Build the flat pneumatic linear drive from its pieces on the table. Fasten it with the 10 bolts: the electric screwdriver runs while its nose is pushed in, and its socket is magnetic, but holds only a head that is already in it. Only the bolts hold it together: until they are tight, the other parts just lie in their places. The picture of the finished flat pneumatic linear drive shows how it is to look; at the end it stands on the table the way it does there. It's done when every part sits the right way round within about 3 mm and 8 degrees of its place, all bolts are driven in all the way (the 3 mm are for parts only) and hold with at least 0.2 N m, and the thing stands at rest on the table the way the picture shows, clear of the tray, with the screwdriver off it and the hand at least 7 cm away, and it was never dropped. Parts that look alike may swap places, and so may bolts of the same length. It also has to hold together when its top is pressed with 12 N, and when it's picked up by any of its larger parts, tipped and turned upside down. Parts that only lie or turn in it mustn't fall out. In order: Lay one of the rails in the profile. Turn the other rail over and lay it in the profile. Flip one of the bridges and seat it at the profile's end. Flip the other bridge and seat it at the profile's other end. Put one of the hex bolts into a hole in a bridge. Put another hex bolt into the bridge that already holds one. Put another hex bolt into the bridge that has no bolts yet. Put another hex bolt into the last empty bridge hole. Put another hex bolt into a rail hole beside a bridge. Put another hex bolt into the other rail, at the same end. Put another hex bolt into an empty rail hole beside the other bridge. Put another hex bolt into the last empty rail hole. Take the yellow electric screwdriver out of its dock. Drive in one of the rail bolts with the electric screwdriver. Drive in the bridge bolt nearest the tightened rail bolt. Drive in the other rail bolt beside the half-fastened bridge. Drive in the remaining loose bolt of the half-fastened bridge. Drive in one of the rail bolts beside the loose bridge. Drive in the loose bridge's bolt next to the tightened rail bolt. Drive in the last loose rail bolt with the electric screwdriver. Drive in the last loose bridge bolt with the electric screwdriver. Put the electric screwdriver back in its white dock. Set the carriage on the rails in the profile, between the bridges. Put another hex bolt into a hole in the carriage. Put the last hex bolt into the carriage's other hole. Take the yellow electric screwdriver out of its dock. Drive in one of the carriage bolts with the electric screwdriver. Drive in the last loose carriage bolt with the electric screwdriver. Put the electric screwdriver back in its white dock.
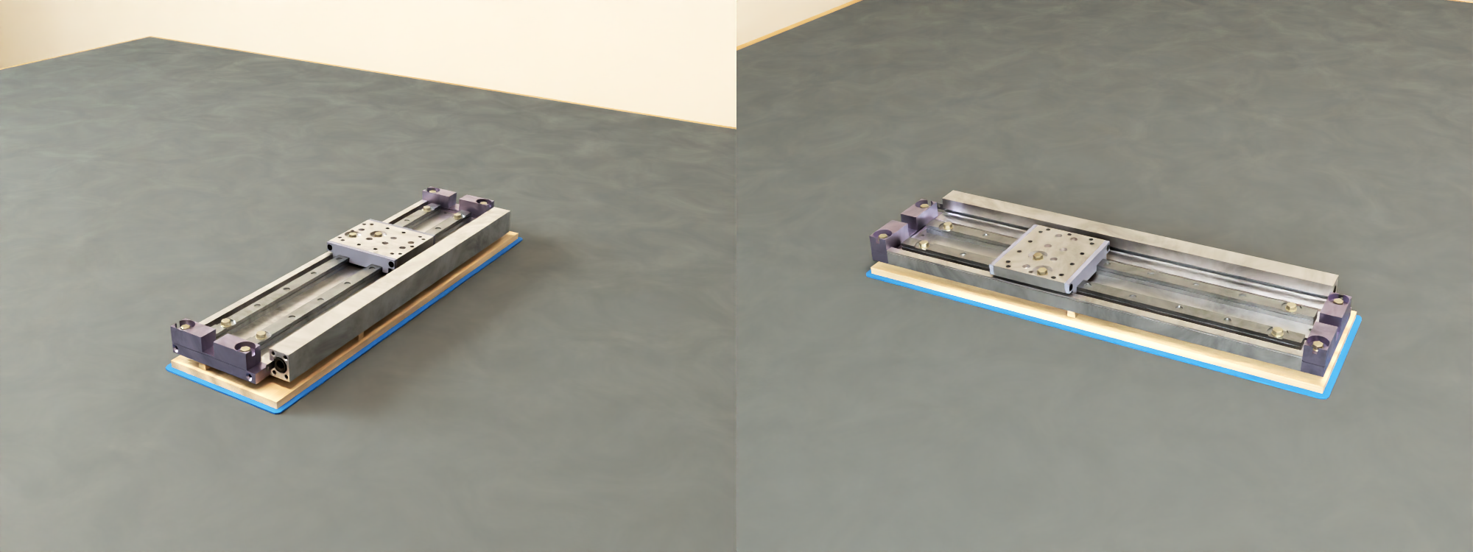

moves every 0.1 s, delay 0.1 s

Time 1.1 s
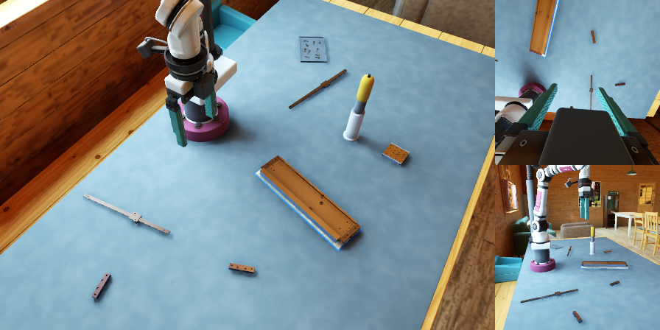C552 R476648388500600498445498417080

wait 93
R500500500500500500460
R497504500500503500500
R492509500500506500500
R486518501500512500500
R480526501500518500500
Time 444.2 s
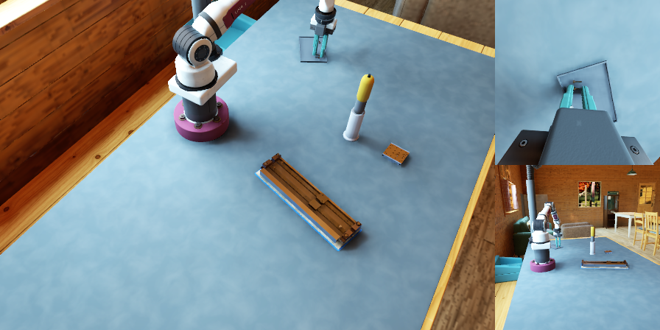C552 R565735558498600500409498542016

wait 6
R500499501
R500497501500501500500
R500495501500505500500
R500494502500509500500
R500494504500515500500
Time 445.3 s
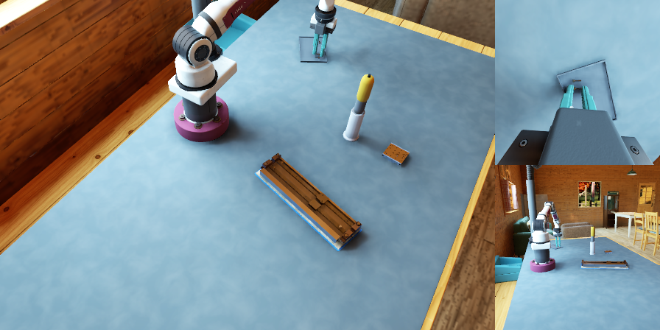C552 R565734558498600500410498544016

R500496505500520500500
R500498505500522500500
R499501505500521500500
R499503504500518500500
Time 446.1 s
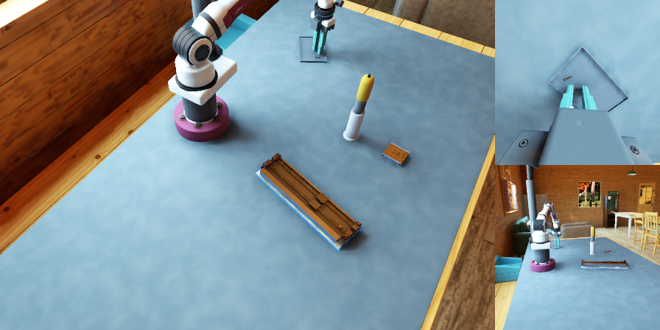C552 R564734561498600501440498580016

R500503500500500500515
R500501500500500500506
hold
hold
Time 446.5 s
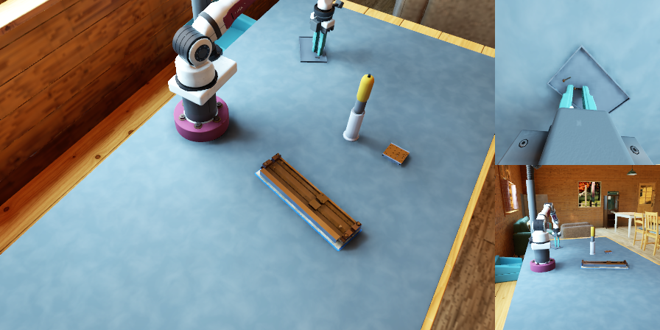C552 R564735561498600501440498580024

hold
hold
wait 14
R500498500
R500494500501499500500
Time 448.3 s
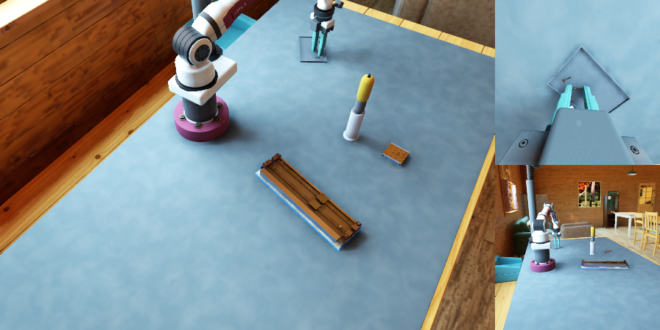C552 R564735561498600501440498580022

R501490501503496500500
R501488501505492499489
R501489500509487499500
R502490500512482499500
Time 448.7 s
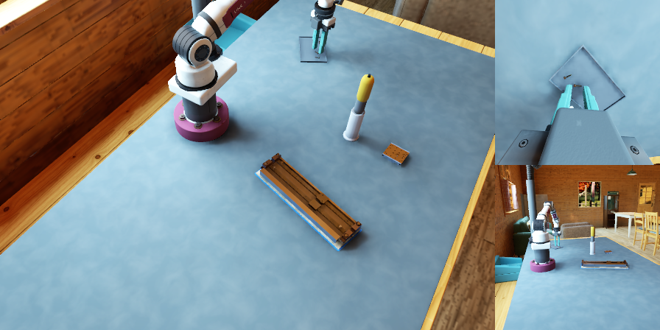C552 R564731562499600507434494575022

R502493501515478498500
R501496502516476498500
R501498501517475498500
R501498500518475498500
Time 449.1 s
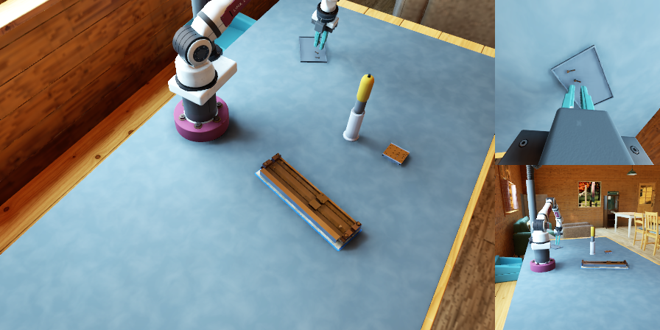C552 R565729562497597525416484552011

R501498500518474498500
R500499500517474498500
R499499500517474497500
R499499499518474497500
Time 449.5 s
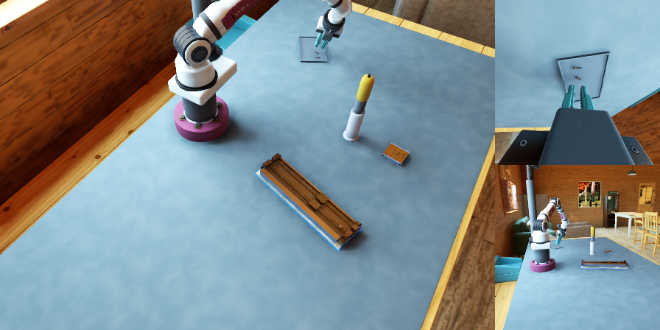C552 R565728562487588545403479513011

R499499499518474498500
R499499499518474498500
R499499498517475498500
R498500498517476498500
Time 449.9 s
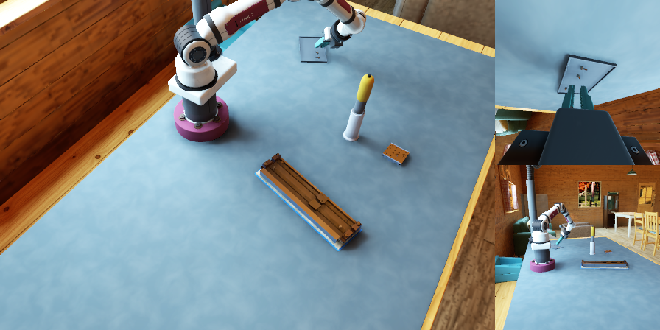C552 R565727562470575558405484471011

R498503498514480498500
R499505498511484498500
R500506499507490499500
R499507499504495500500
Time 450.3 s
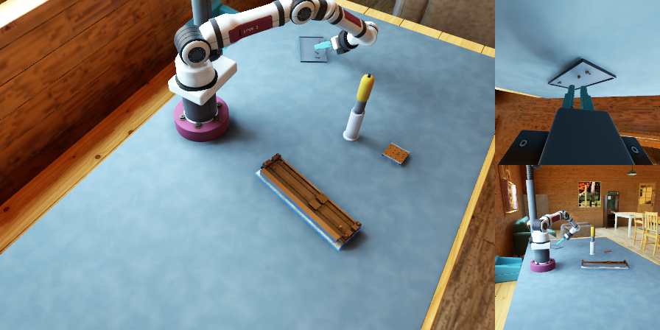C552 R564728561454564561418495443011

R499505500502498500500
hold
hold
hold
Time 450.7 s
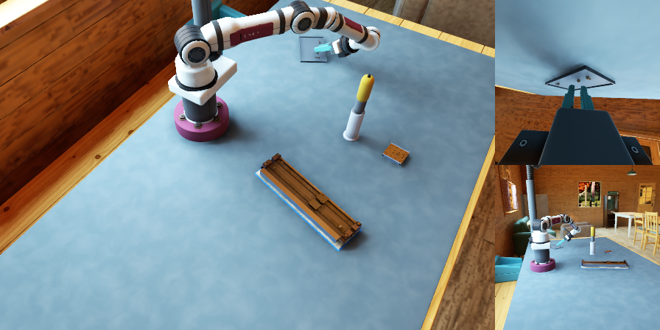C552 R564730561451562561421498439011

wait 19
R500501500
R499503500500502500500
R499505500500503500500
R499506500
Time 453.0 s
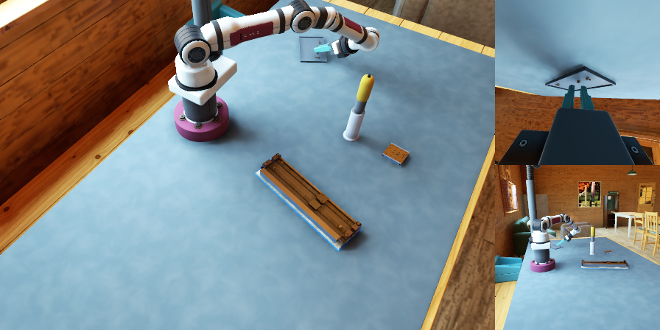C552 R564731561452562562420498440011

R500506500
R500505500
R500504500
R500503500
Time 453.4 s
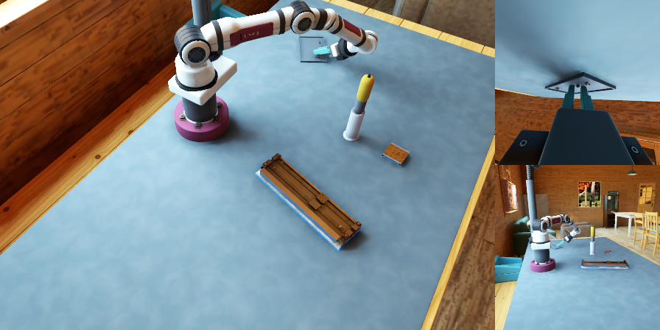C552 R564733561452562562419498441011

R500502500500500500489
hold
hold
hold
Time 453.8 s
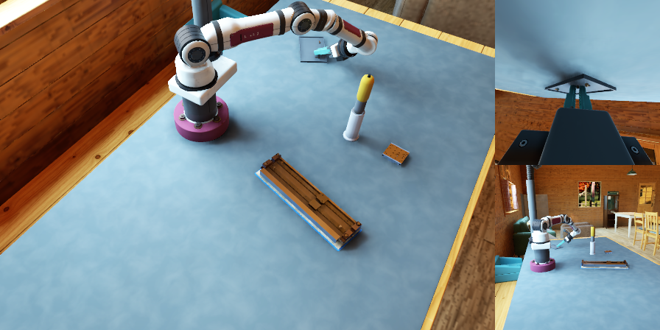C552 R564733561452562563419498441006

hold
R500498500
R500495499
R500492497
R500490495
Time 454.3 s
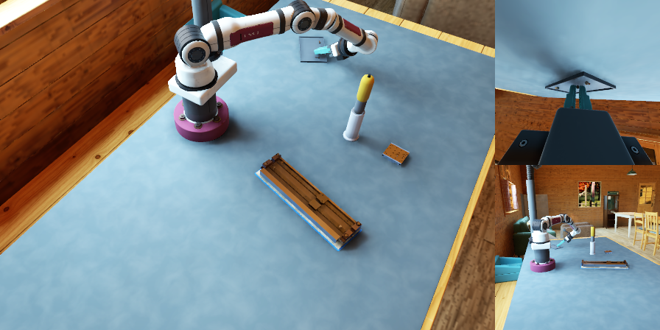C552 R564732561453562563419498441006

R500491491
R500493488
R499497491
hold
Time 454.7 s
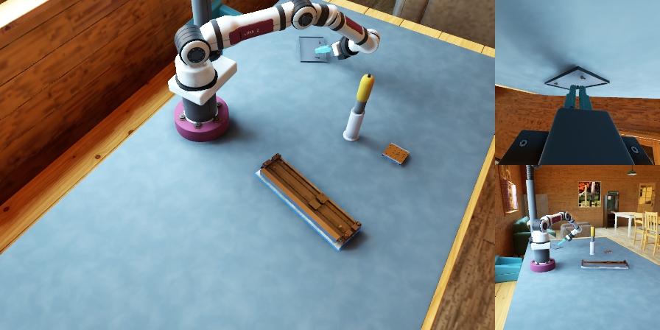C552 R564729557453562563419498441006

R500500499
hold
R500500500
hold
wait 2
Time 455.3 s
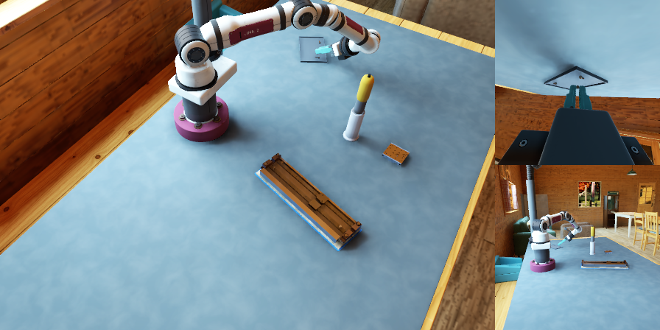C552 R564729557452562562419498441006

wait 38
R498499497499500499500
R496496492
R494491482497501499500
R490487472495501499500
R486484463493501498500
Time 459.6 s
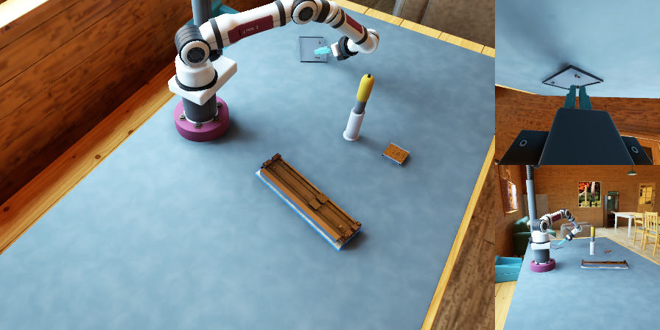C552 R562726551455565562418498442006

R482482457491501497500
R480482452490501497500
R480482449490501497500
R482483448489501497500
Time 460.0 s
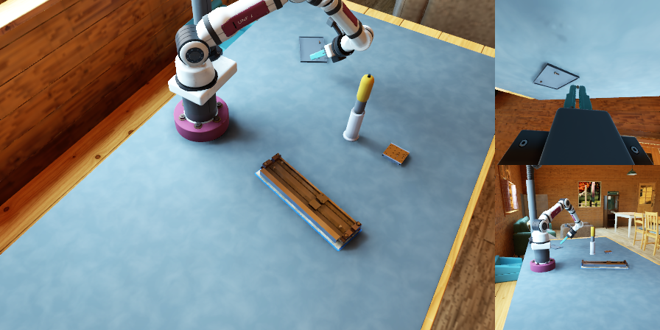C552 R556720536460573556416496445006

R483484447488502497500
R485485447487502496500
R485486446486502496500
R486487446486502496500
